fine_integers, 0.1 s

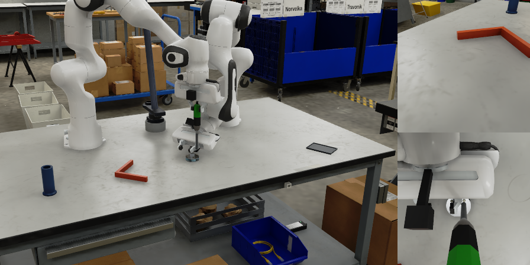R 421 18 221, 0 0 -100, 87 49 0, 27. L 384 -14 39, 47 -82 -34, -87 -50 -1, 40. Camera 1992 -768 749, -84 42 -34, 45 89 1
42080,1763,22071,15849,27076,-16,2699,38356,-1423,3933,18893,-11008,13353,3993

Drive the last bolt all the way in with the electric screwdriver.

42092,1773,22146,15847,27078,-15,27,38286,-1484,3739,18901,-10988,13254,3969
